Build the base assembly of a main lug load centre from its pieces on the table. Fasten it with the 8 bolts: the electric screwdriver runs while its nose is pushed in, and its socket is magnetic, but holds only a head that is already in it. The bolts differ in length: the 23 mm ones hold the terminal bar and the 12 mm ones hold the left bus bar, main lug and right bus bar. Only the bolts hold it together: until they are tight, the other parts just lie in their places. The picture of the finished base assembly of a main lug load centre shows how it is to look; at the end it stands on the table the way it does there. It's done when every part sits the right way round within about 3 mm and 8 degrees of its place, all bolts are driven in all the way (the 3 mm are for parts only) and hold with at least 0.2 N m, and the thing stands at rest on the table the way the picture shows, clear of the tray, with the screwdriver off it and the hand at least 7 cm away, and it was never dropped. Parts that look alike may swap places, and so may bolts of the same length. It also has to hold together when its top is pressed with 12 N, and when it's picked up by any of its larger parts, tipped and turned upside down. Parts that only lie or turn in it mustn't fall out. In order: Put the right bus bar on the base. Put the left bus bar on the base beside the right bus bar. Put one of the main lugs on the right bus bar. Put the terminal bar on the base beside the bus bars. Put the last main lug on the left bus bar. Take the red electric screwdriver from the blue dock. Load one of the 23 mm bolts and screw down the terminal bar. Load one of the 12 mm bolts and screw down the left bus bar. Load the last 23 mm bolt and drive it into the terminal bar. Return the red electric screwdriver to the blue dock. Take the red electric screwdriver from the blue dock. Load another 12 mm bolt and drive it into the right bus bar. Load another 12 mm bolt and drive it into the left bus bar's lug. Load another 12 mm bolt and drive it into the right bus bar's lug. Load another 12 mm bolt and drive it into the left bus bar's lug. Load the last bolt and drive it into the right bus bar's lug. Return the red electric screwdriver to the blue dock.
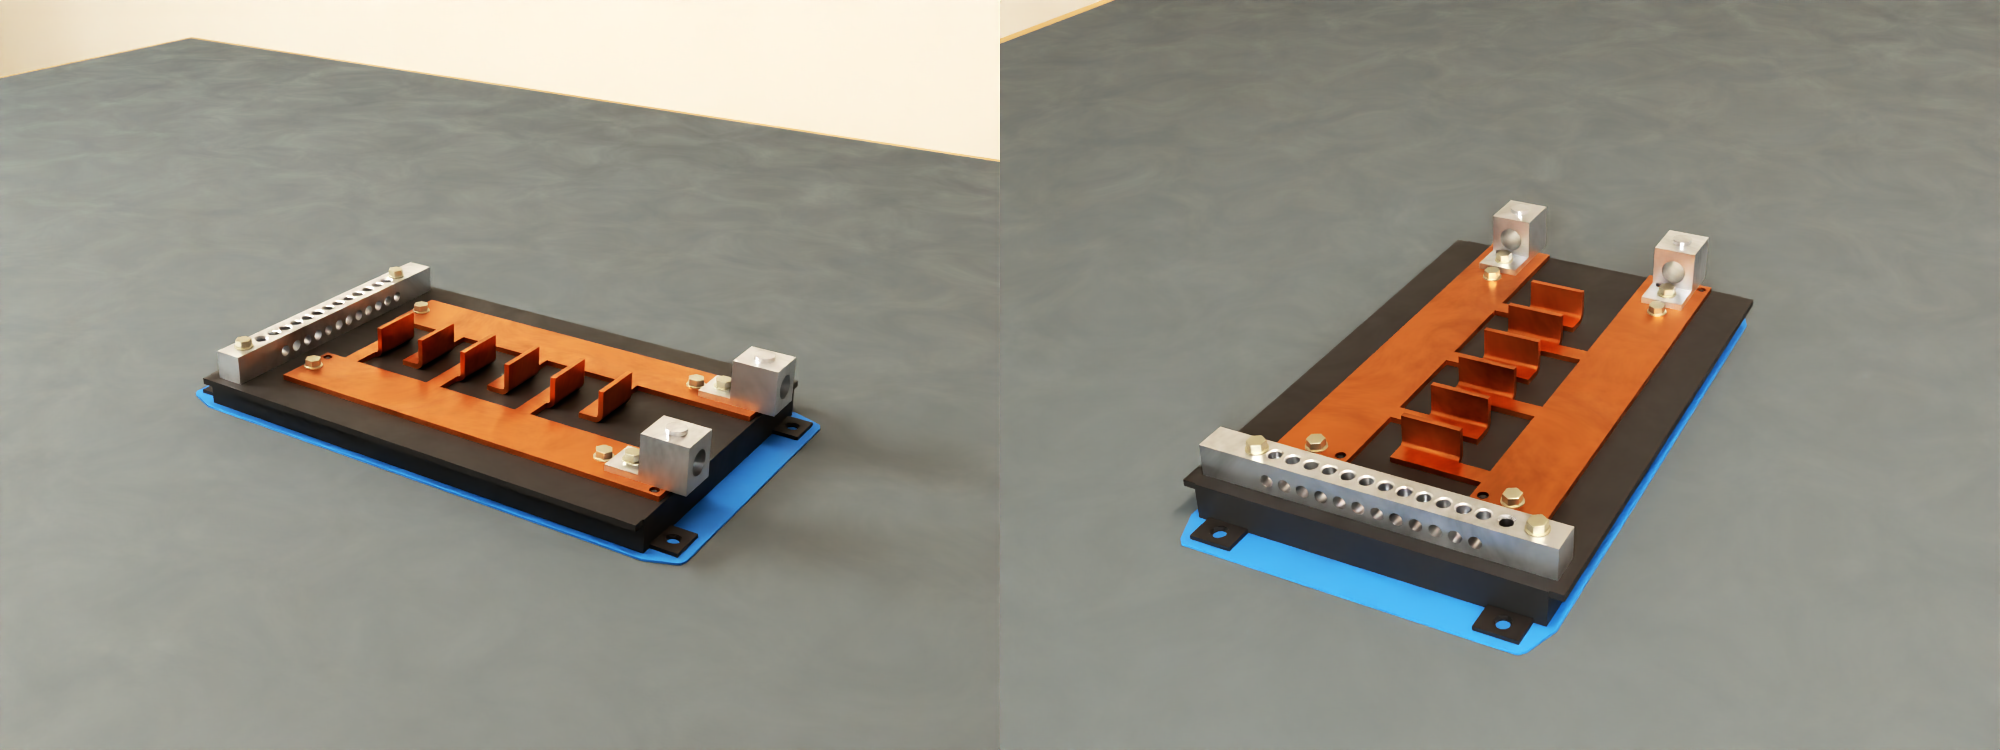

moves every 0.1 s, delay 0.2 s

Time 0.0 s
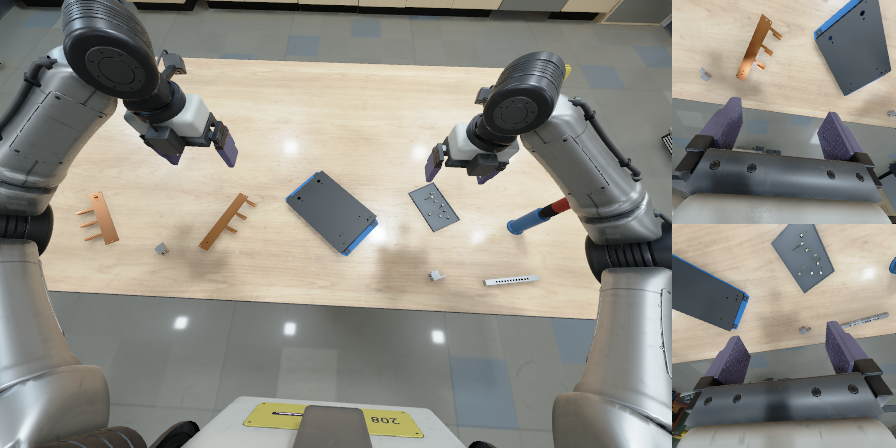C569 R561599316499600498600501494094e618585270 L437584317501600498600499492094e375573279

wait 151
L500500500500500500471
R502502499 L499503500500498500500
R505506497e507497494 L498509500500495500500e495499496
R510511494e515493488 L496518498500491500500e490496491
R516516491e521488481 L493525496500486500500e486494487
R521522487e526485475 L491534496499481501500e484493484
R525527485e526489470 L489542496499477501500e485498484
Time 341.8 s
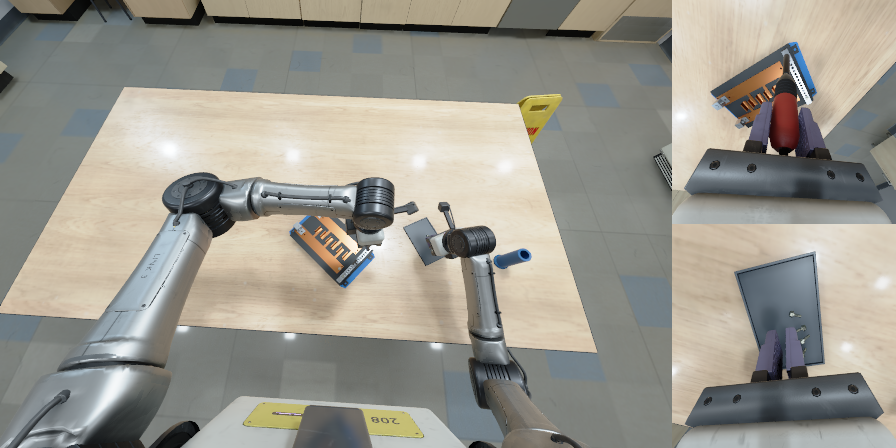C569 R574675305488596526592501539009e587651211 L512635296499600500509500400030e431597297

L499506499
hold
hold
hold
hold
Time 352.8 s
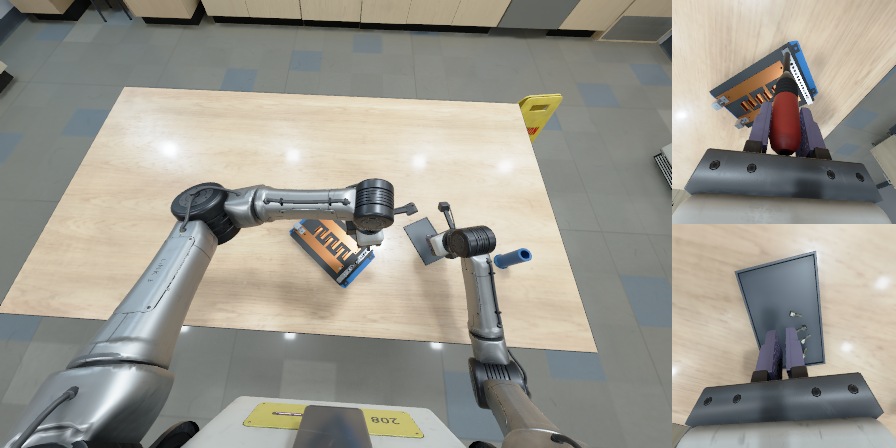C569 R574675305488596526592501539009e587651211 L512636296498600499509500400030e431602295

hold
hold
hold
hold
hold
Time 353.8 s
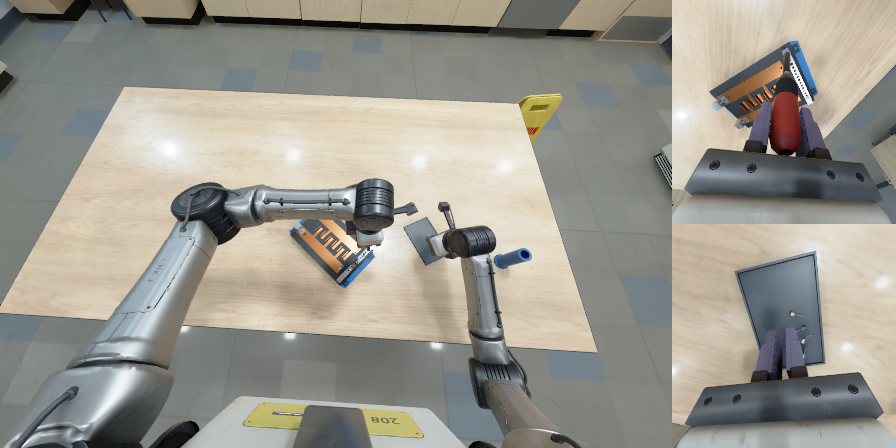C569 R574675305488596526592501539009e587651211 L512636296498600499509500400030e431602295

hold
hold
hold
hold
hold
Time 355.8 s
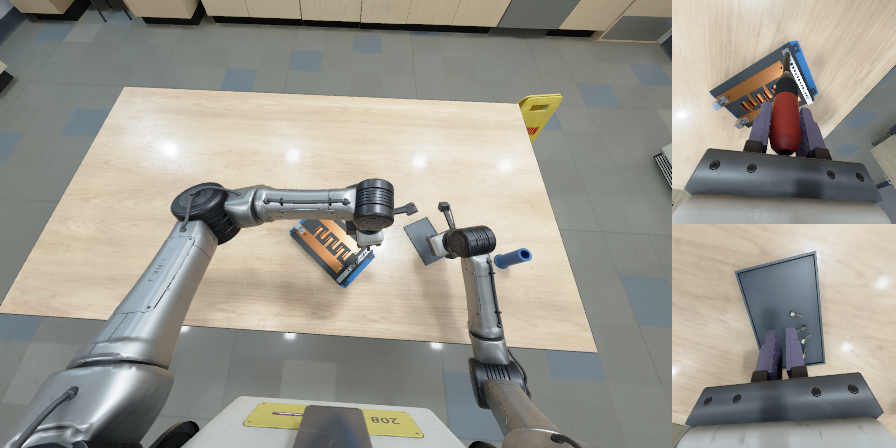C569 R574675305488596526592501539009e587651211 L512636296498600499509500400030e431602295

hold
hold
hold
hold
hold
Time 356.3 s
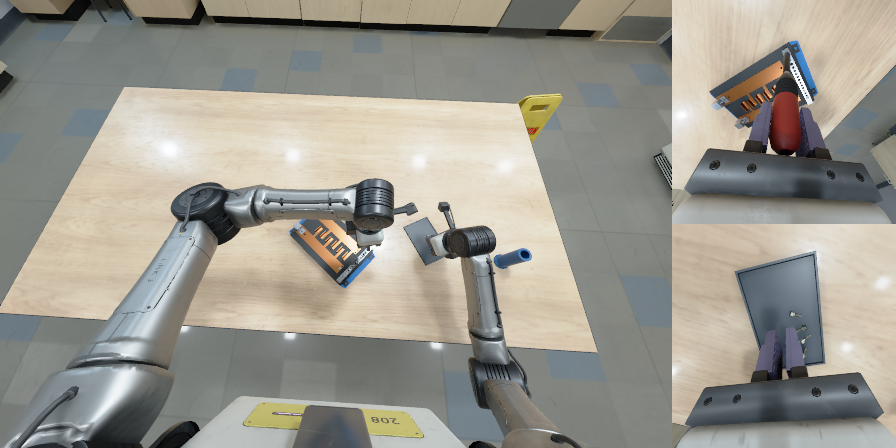C569 R574675305488596526592501539009e587651211 L512636296498600499509500400030e431602295

hold
hold
hold
hold
hold
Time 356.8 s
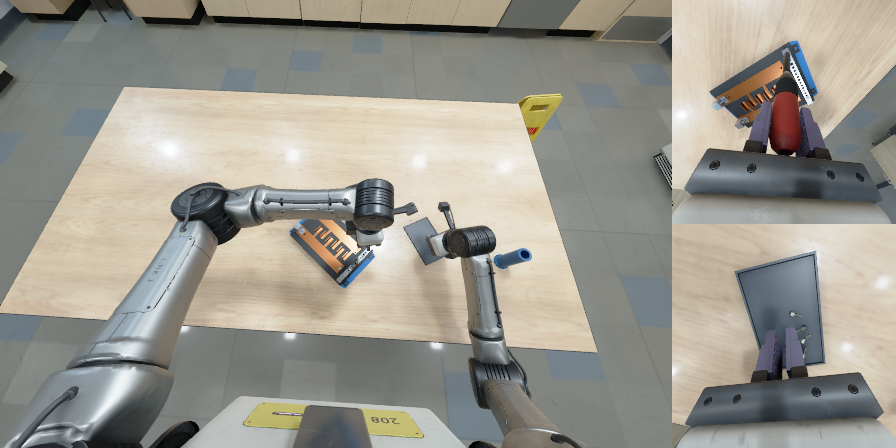C569 R574675305488596526592501539009e587651211 L512636296498600499509500400030e431602295

hold
hold
hold
hold
L501500500500500501500e502496502
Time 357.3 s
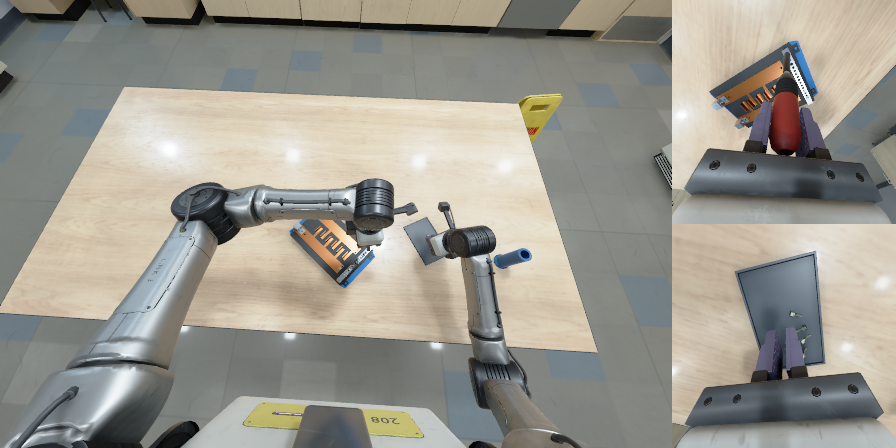C569 R574675305488596526592501539009e587651211 L512636296498600499509500400030e431602295

L502499500500500502500e505492504
L504499500500500503500e507489505
L505499499499500504500e509488505
L505499500499500504500e511488504
L505500500499500504500
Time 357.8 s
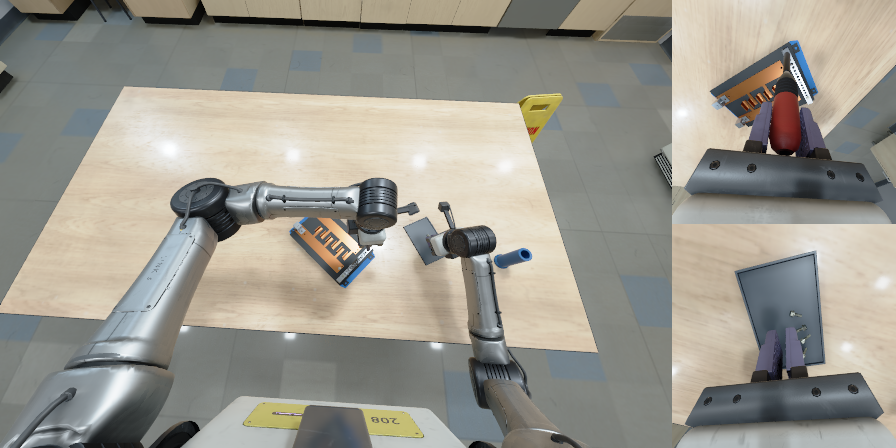C569 R574675305488596526592501539009e587651212 L513636296496600499509500400030e433599296

L505500500499500504500
L506499500499500504500e512492502
L505499500499500504500e512488503
L505500500500500504500e511488503
L504500500500500503500e509489503
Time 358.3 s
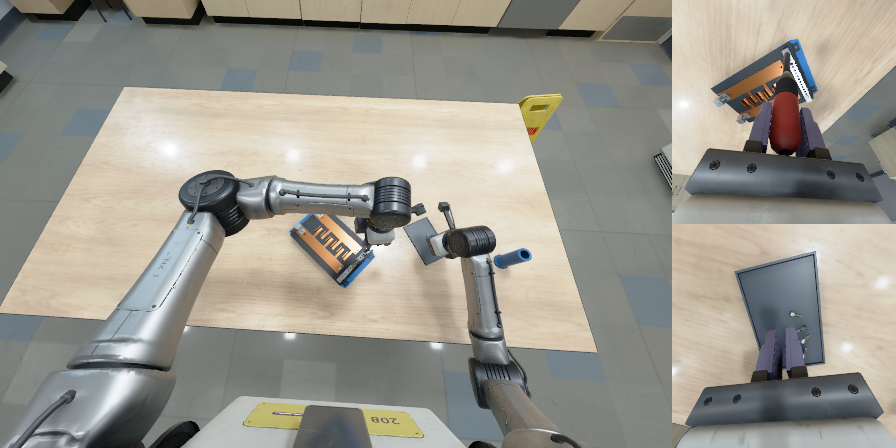C569 R574675305488596526592501539009e587651211 L516636296489599498509499400030e439595298

L503500500500500502500
L502500500499500501500
hold
hold
L500500499500500500500
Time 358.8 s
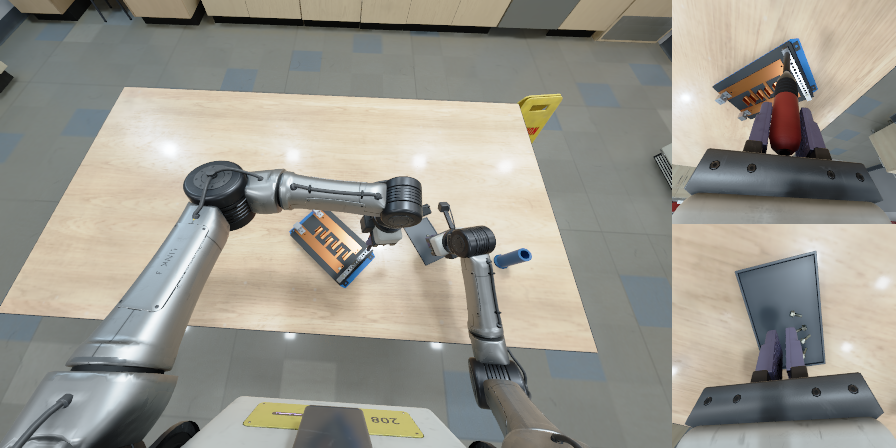C569 R574675305488596526592501539009e587651211 L518636297483598498509499400030e443590299

hold
hold
hold
hold
hold
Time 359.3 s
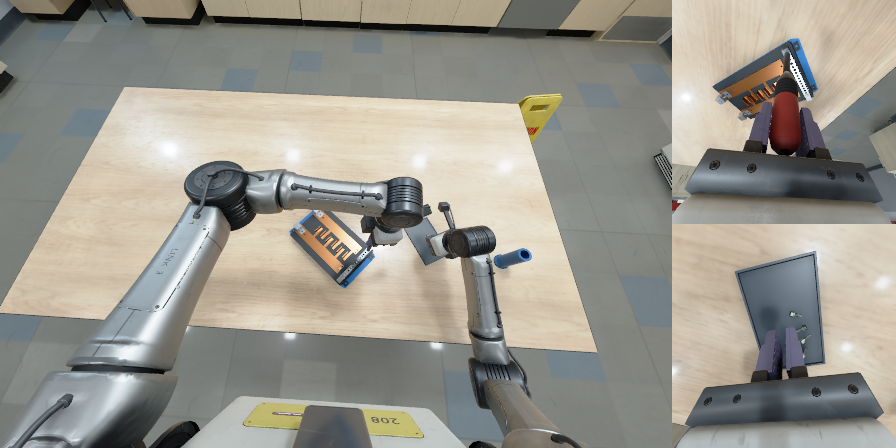C569 R574675305488596526592501539009e587651211 L518636296483598498509500400030e444590299

hold
hold
hold
hold
hold
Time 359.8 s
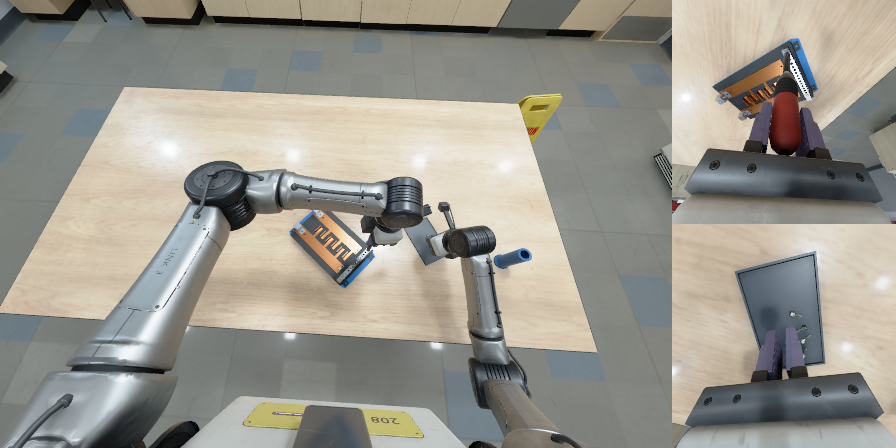C569 R574675305488596526592501539009e587651211 L518636296483598498509500400030e444590299

hold
hold
hold
hold
hold
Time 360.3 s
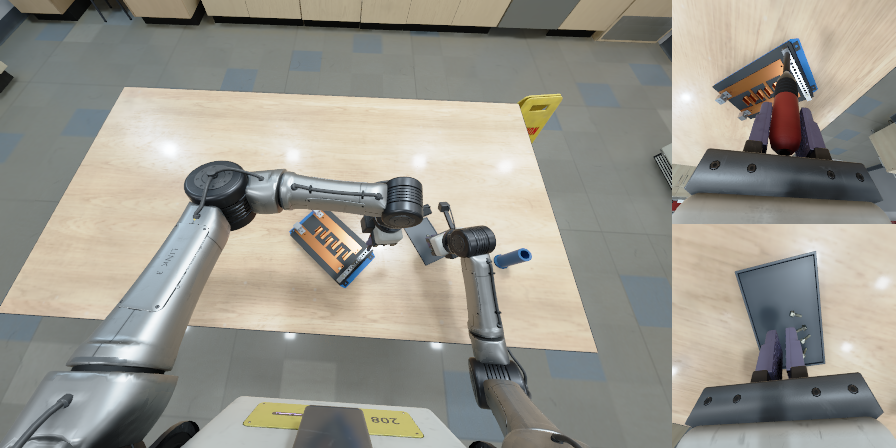C569 R574675305488596526592501539009e587651211 L518636296483598498509500400030e444590299

hold
hold
hold
hold
hold
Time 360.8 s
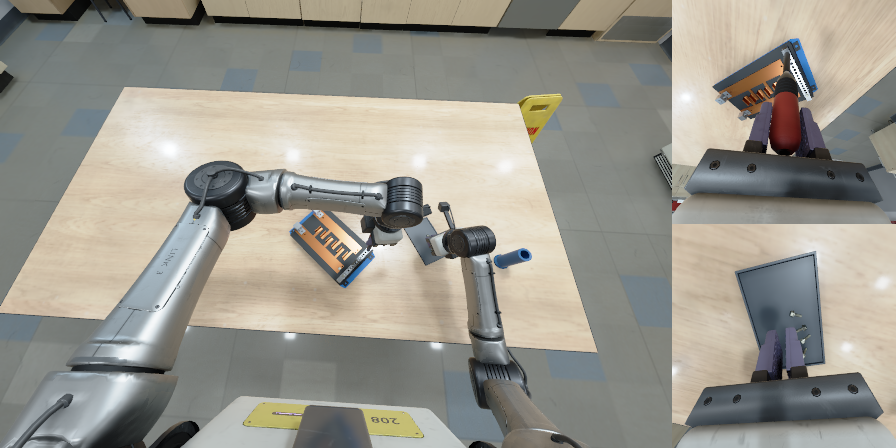C569 R574675305488596526592501539009e587651211 L518636296483598498509500400030e444590299

hold
hold
hold
hold
hold
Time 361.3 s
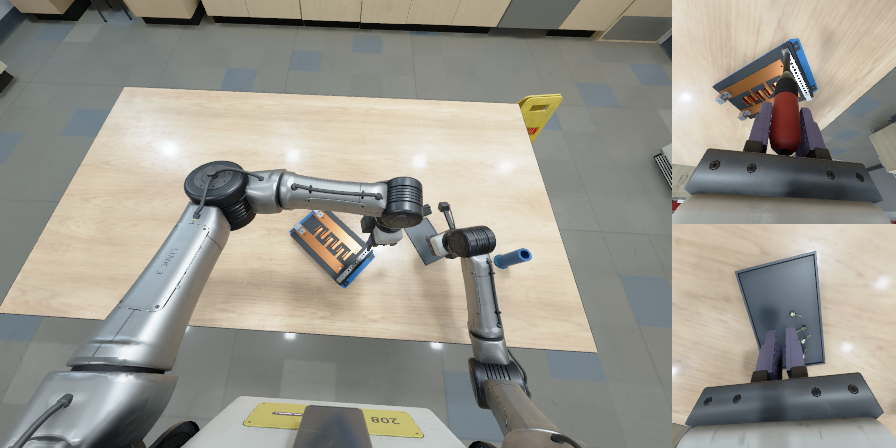C569 R574675305488596526592501539009e587651211 L518636296483598498509500400030e444590299

hold
hold
hold
hold
hold
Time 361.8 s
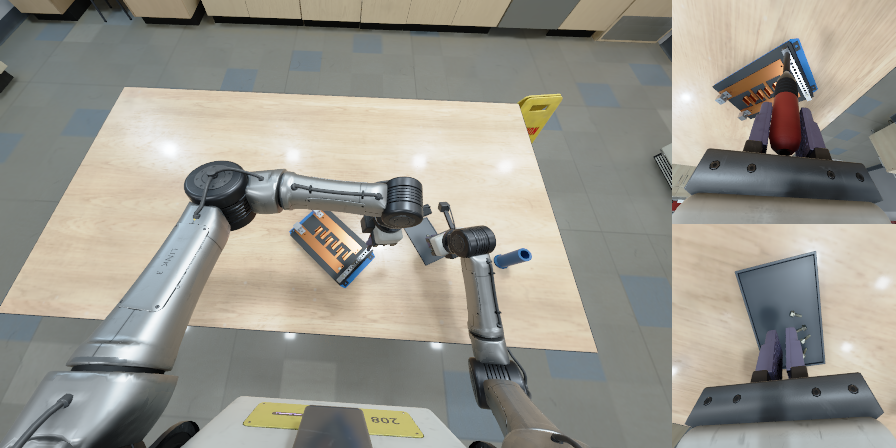C569 R574675305488596526592501539009e587651211 L518636296483598498509500400030e444590299

hold
hold
hold
hold
hold
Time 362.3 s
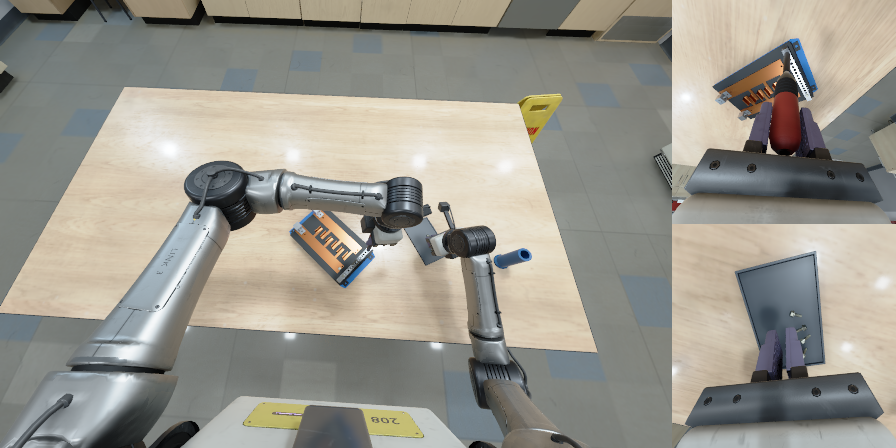C569 R574675305488596526592501539009e587651211 L518636296483598498509500400030e444590299

hold
hold
hold
hold
hold
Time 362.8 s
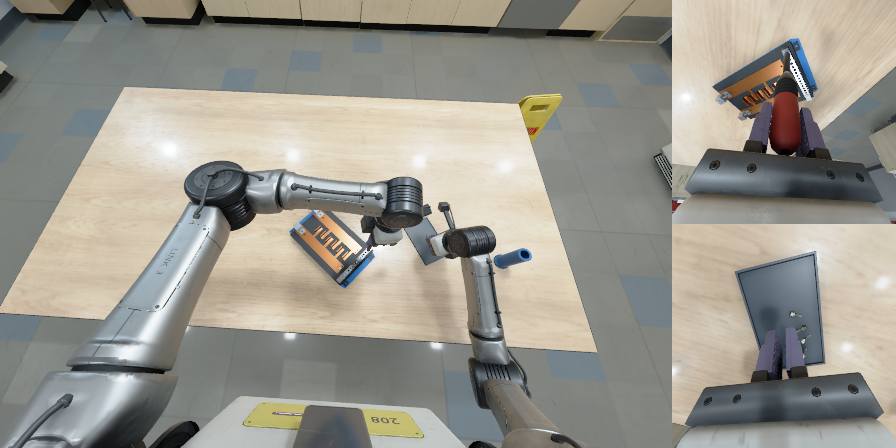C569 R574675305488596526592501539009e587651211 L518636296483598498509500400030e444590299

hold
hold
hold
hold
hold
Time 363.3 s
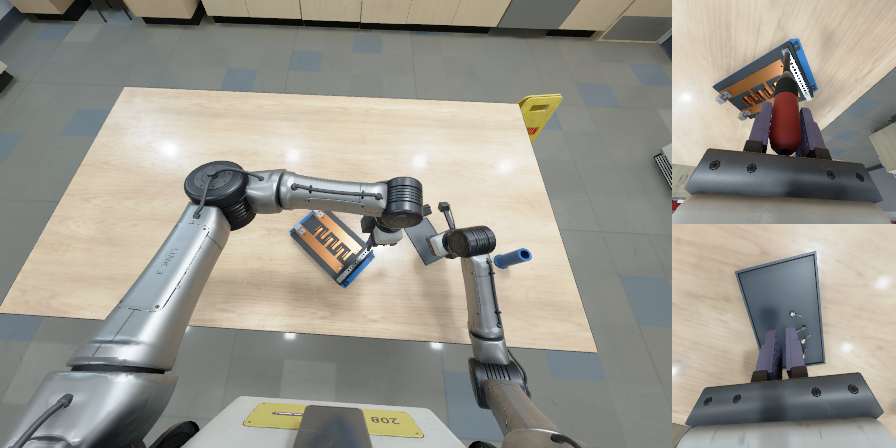C569 R574675305488596526592501539009e587651211 L518636296483598498509500400030e444590299

hold
hold
hold
hold
hold
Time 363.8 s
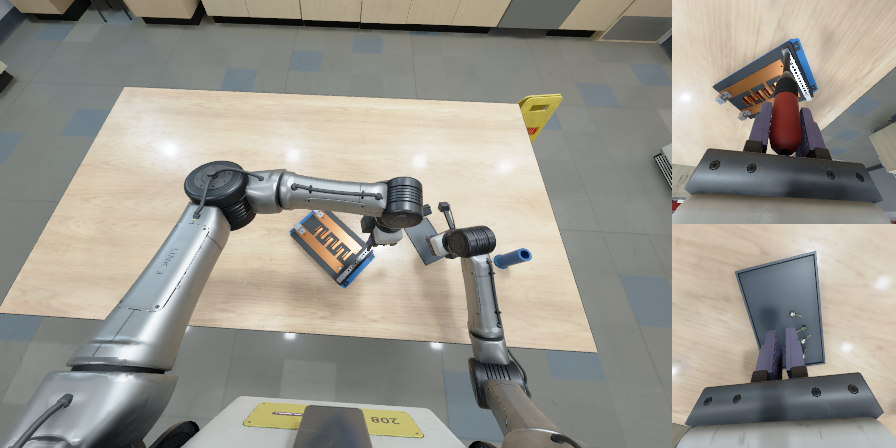C569 R574675305488596526592501539009e587651211 L518636296483598498509500400030e444590299

hold
L500500500
L500502500
L500504500
L500505500
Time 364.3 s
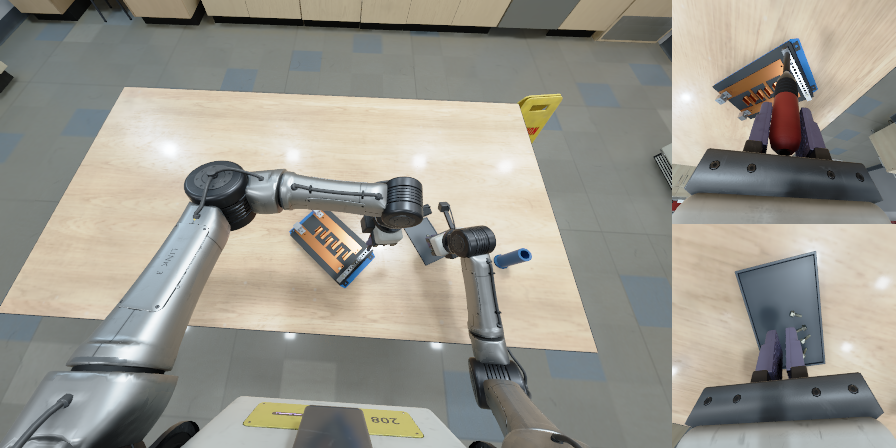C569 R574675305488596526592501539009e587651211 L518636296483598498509500400030e444590299

L500505500
L500504499
L500504499
L500505499
hold
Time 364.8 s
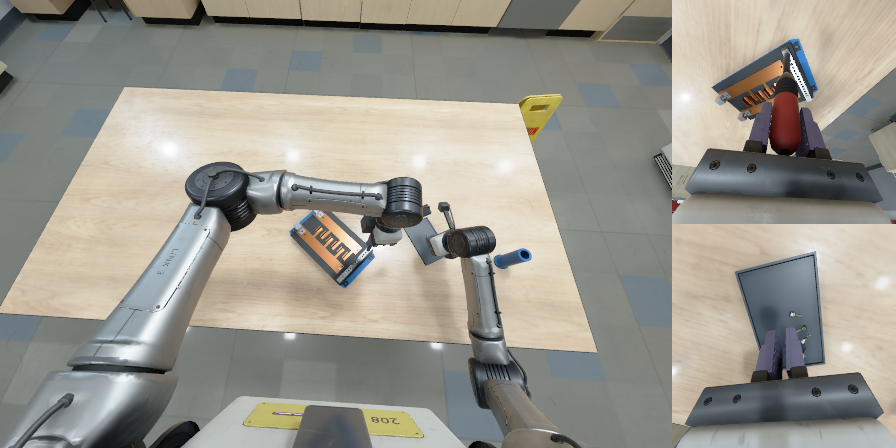C569 R574675305488596526592501539009e587651211 L518636297483598498509499400030e444591299

L499505498
hold
hold
L500505499
hold
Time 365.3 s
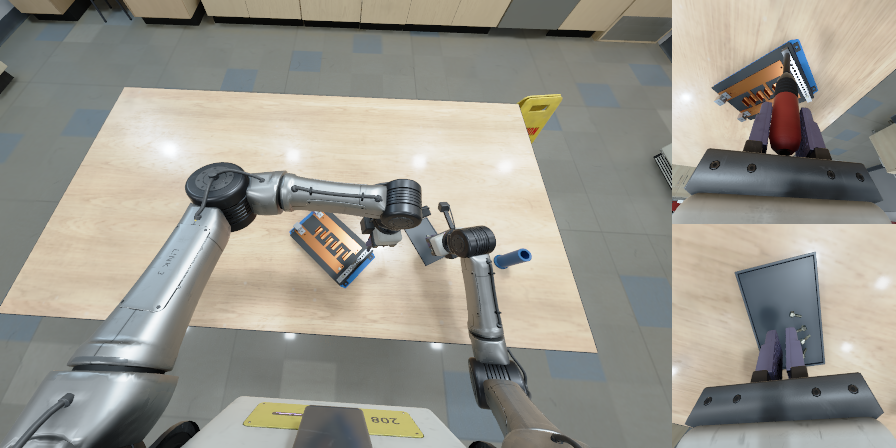C569 R574675305488596526592501539009e587651211 L518637296483598498509500400030e443591298

L499505498
hold
hold
L500506499
hold
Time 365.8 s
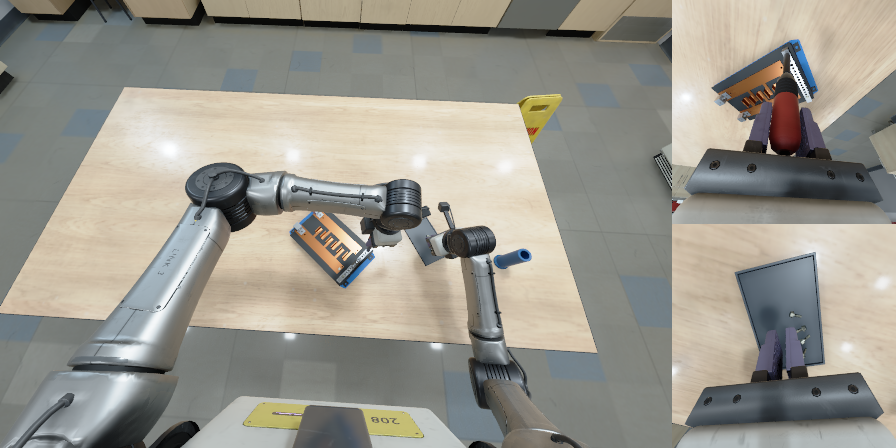C569 R574675305488596526592501539009e587651211 L518637296483598498509500400030e443591298

hold
L499506498
hold
hold
Le500526492
hold
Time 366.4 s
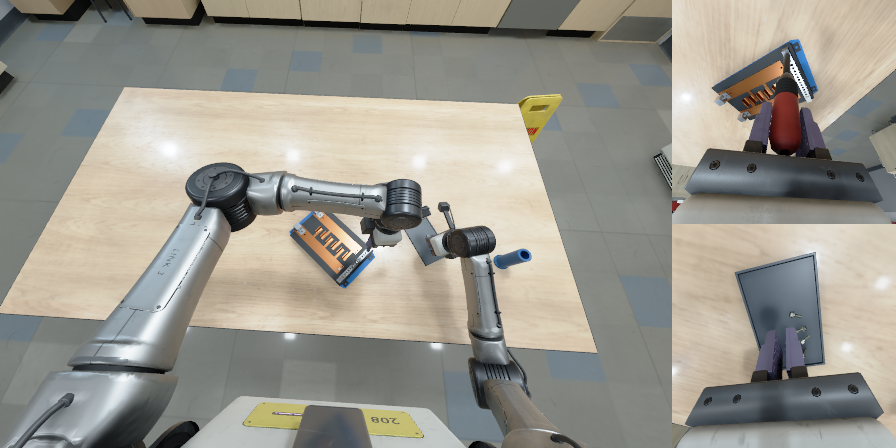C569 R574675305488596526592501539009e587651211 L518637296483598498509500400030e444591298

hold
hold
hold
hold
hold
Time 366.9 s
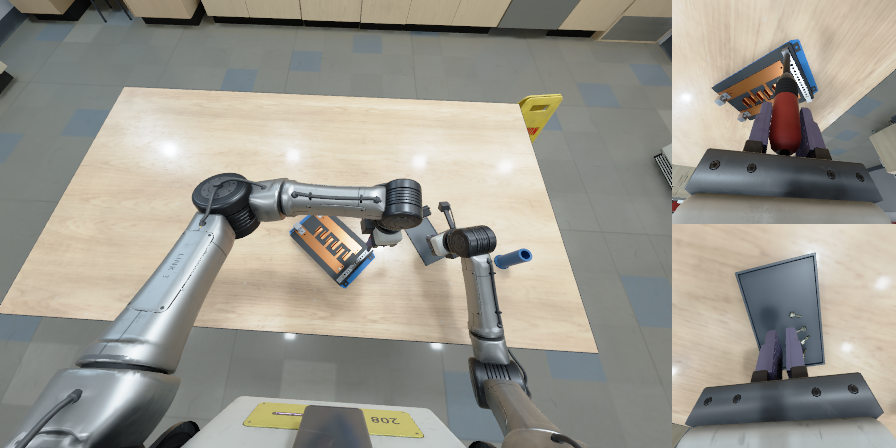C569 R574675305488596526592501539009e587651211 L518637296483598498509500400030e444596297

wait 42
R500500499
R500497499 L500505499
R500493499 L500503499e500495501
R501490500 L500499499e500489503
R501488500 L500495499e500487504
R500489500 L500490499e500483506
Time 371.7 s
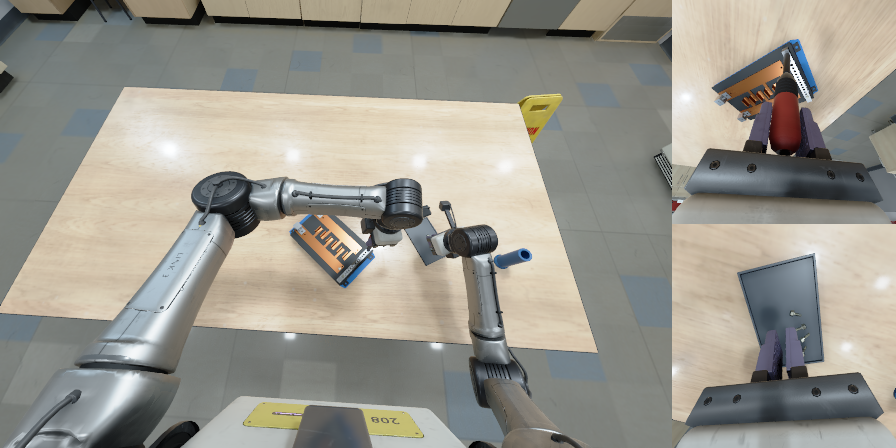C569 R574673305488596526592501539009e587651212 L518637296483598498509500400030e444596297

R499490499 L500484500e501475507
R499493500 L501479501
L501480501e501478505
R501500500 L500485500e500479504
L500489500e500482503
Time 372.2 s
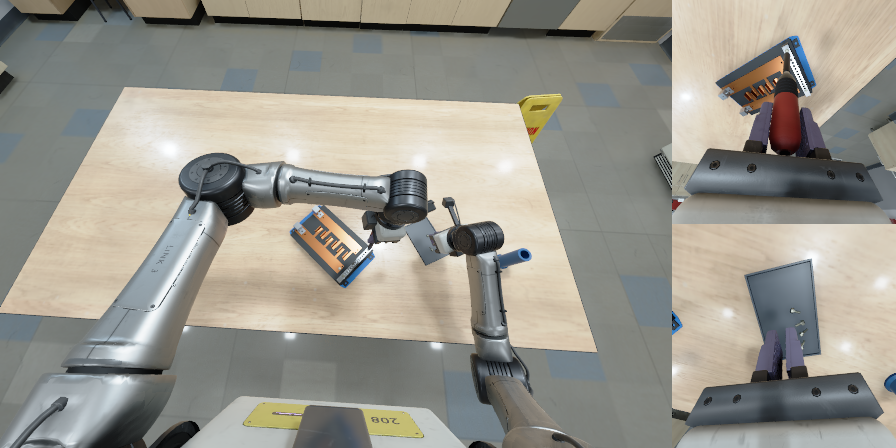C569 R574668305488596526592501539009e588651214 L518630296483598498509499400030e444586300

L500494500
hold
hold
hold
hold
hold
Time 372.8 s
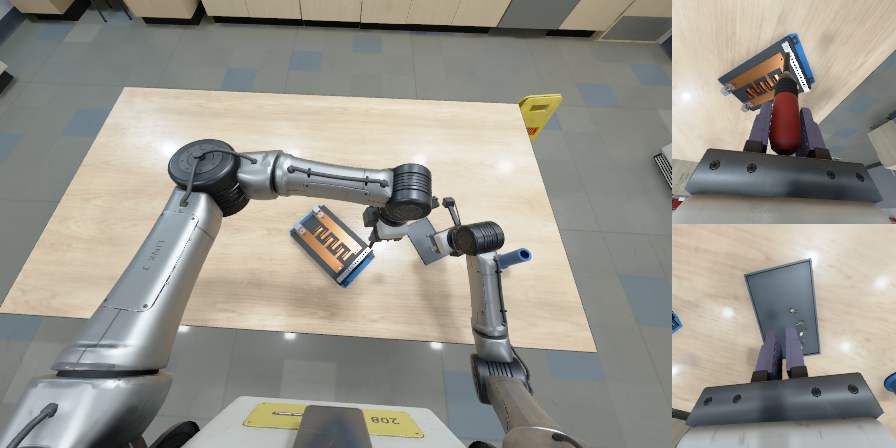C569 R574668305488596526592501539009e588651214 L518626296483598498509499400030e444580301

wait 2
B500500499
B500500495
B500500486
B500500476
B500500466
B500500458
B500500449
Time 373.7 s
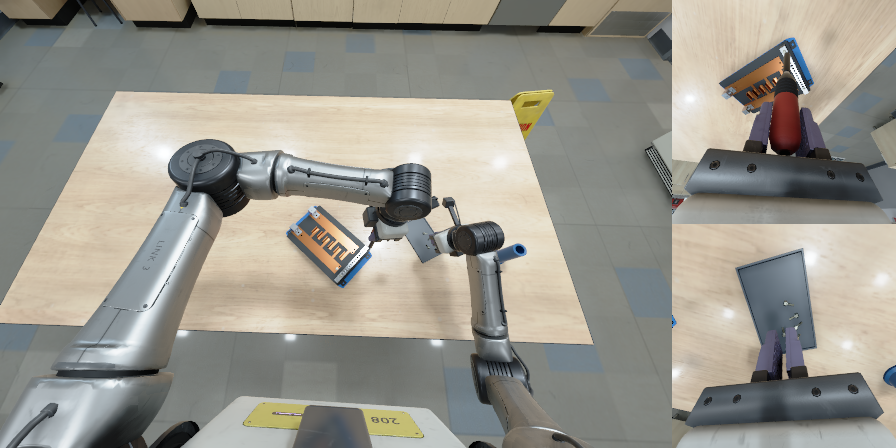C569 R575668304488596526592501538009e589651212 L519626296483598498508499400030e445580302

B500500442
B500500436
B500500430
B500500425
B500500421
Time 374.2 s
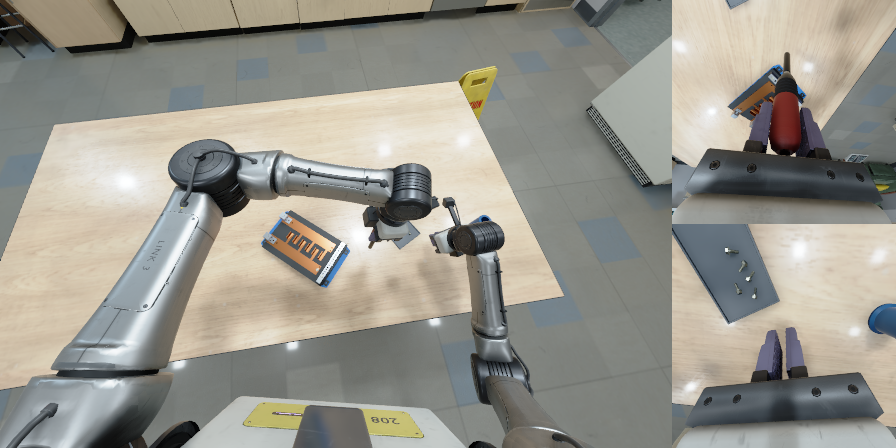C569 R585669304489596526593501537009e597651212 L529627297482598498506499400030e455580304

B500500419
B500500418
B500500417
B500500418
B500500420
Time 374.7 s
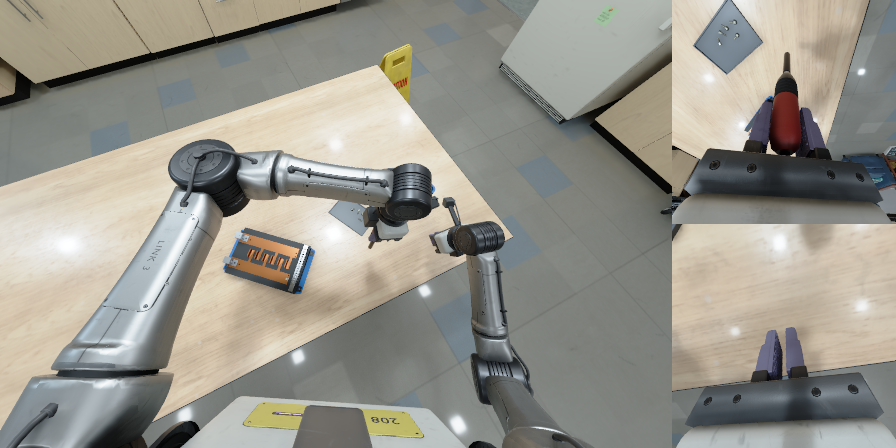C569 R583670300489596526594501535009e594653208 L527628294482598498505499400030e453582302

B500500423
B500500428
B500500434
B500500439
B500500447
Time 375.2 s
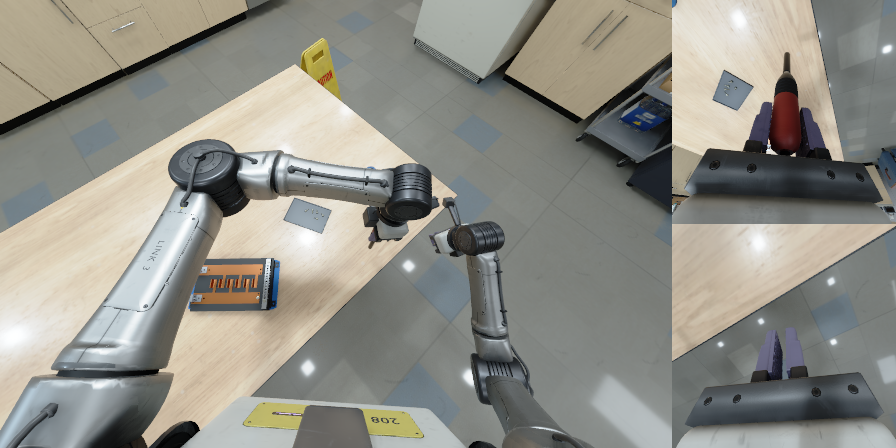C569 R581669305488596526592501539009e595652211 L525627297482598498509499400030e453581303

B500500455
B500500464
B500500472
B500500482
B500500492
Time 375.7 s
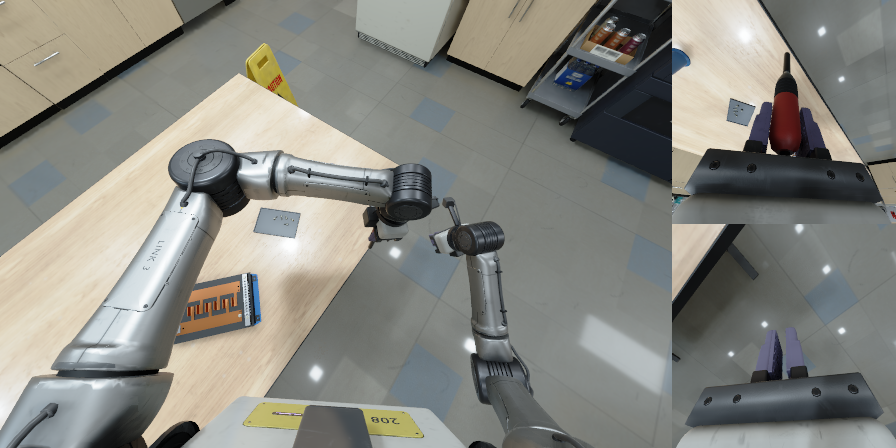C569 R579669304488596526593501538009e592652213 L524627297483598498508499400030e449581303

hold
hold
hold
hold
hold
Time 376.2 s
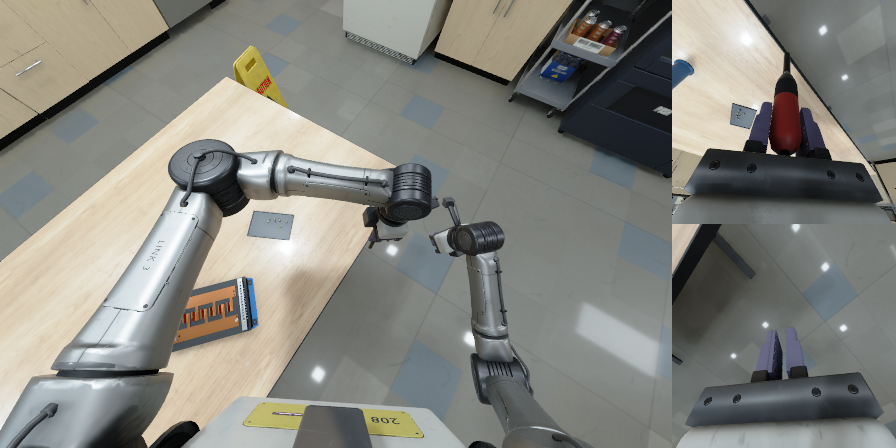C569 R578669305488596526592501539009e592652214 L522627297483598498509499400030e448581302

hold
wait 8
L498499503
L496497508500501500500
L491495516500503500500
L486494524500504500500
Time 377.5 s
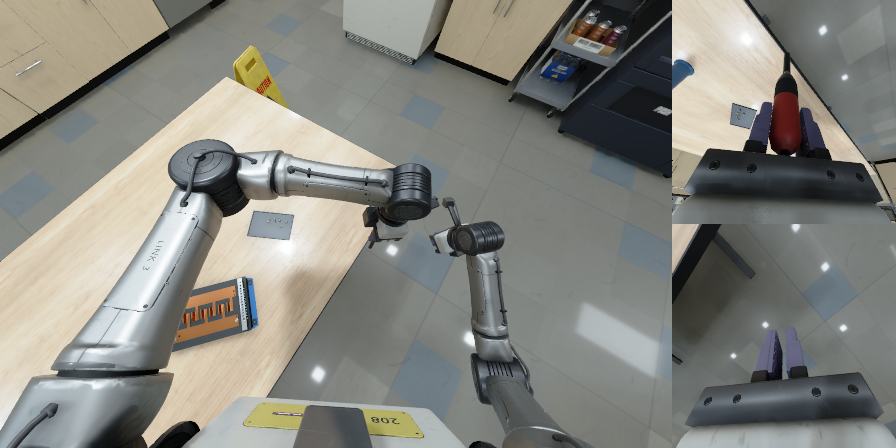C569 R578669305488596526592501539009e592652214 L522627297483598498509499400030e448581302

L481493532500505500500
L478491539500506500500
L476489543501506500500
L475489544501506500500
L476489544500507500500
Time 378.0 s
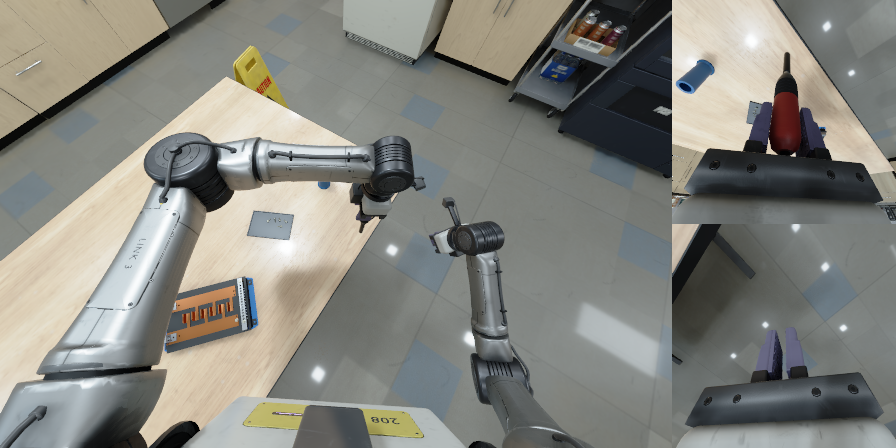C569 R578669305488596526592501539009e592652214 L514624312483598499501499400030e440578303

L476489544500507500500
L476488545501506500500e490487500
Re500500500 L477488545501506500500
L477489546501507500500
L477490545500507500500
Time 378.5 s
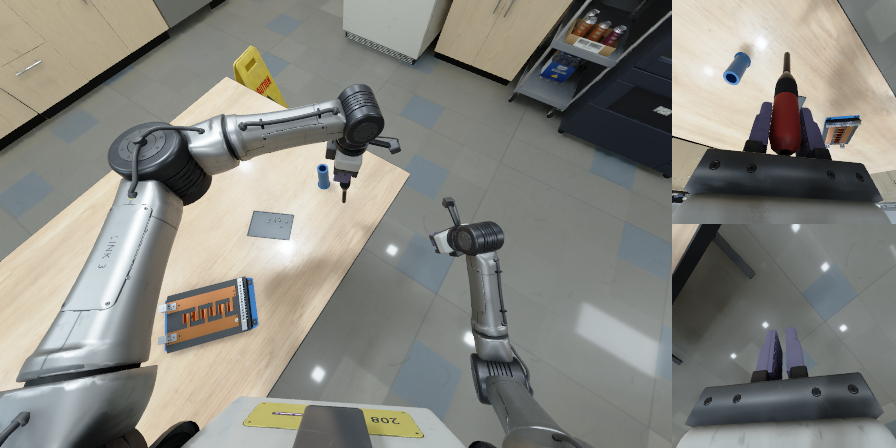C569 R578670305488596526592501539009e592651214 L503619333483598501490499401030e432572303

L477490543500506500500e503489501
Re500500500 L479494539501506500500
L482496531501505500500
L487498523501504500500
L493504513
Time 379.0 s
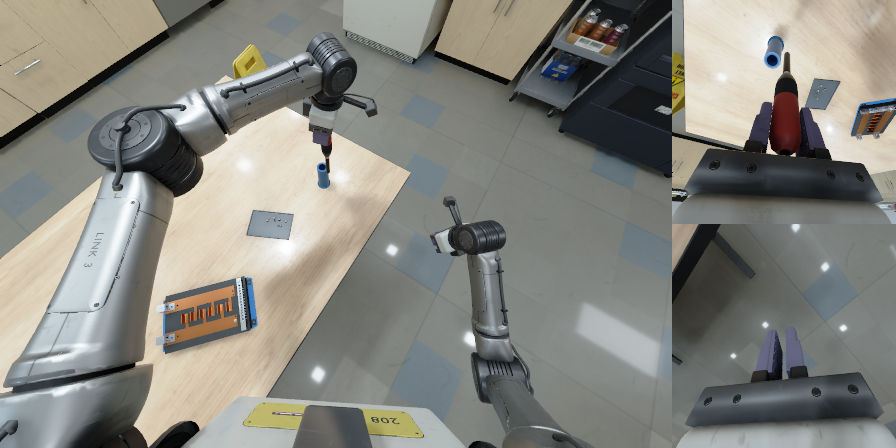C569 R577670308488596526592501540009e592653217 L488615360483598503478499403030e432568305

L497504506
L499504502
hold
hold
hold
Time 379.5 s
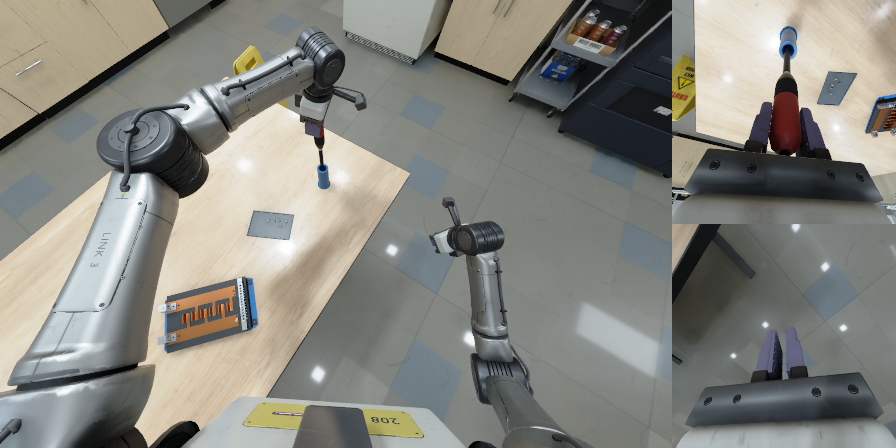C569 R578669305488596526592501539009e592652214 L485615365483598505473500404030e434568304

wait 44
L500500500
L500501500
L500505500
L501510500
L501516499
L501521499
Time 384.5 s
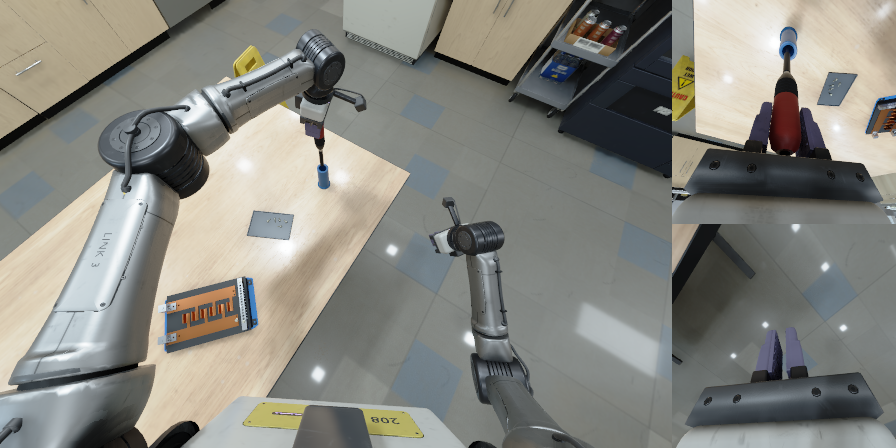C569 R578669305488596526592501539009e592652214 L485616365483598505474500404030e434568304

L500526500
L499528500
L499526500
L500524500
L500520500
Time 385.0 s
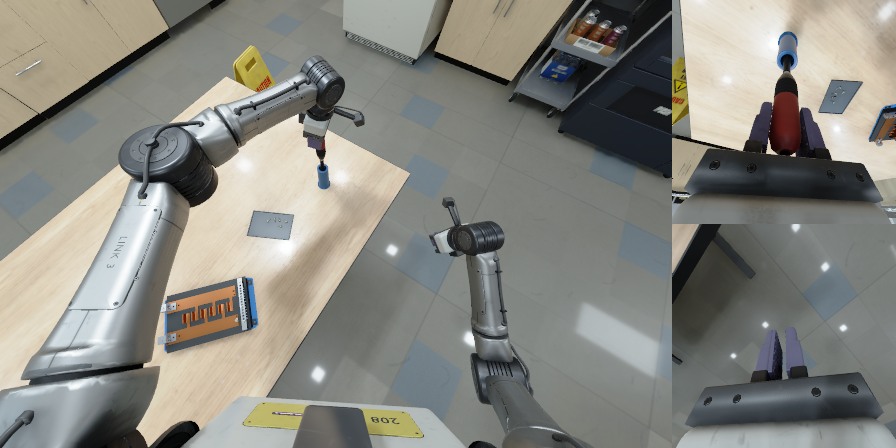C569 R578669305488596526592501539009e592652214 L485629365483598505474500404030e435575303

L500516500
L500511500
L500508501
L500506501
L500505500
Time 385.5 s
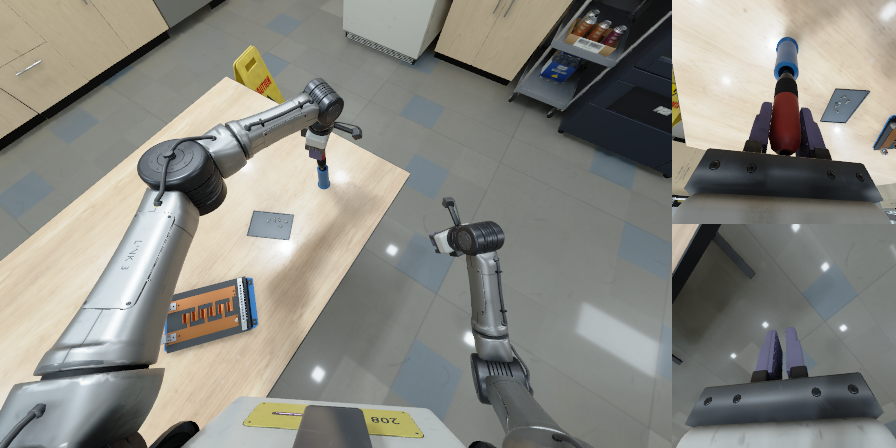C569 R578669305488596526592501539009e592652214 L485639365483598505474500404030e436581303

L500504500
hold
L500501501
hold
hold
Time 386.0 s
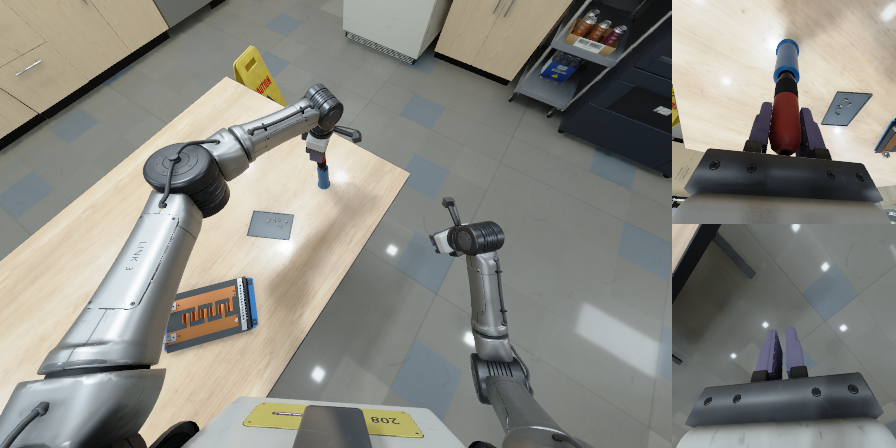C569 R578669305488596526592501539009e592652214 L485642365483598505474500404030e437583302

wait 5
L501500500
L501501500
hold
L500501500
L500501500500500500522
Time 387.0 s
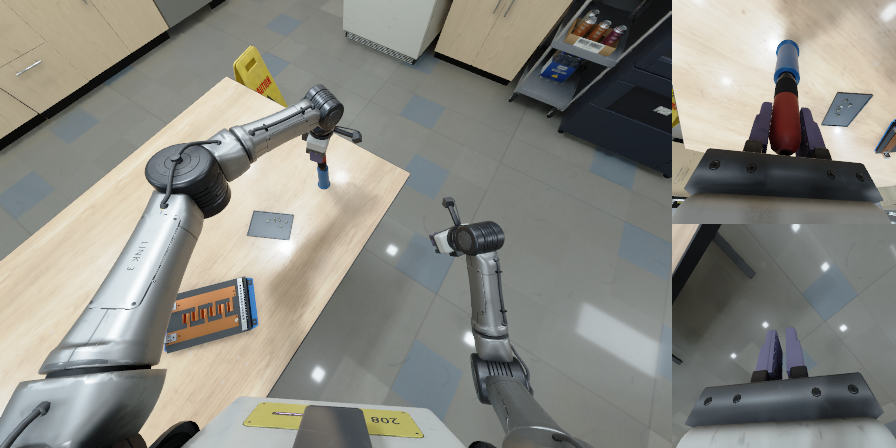C569 R578669305488596526592501539009e592652214 L485642365483598505474500404030e438583302

L500502500
hold
hold
hold
hold
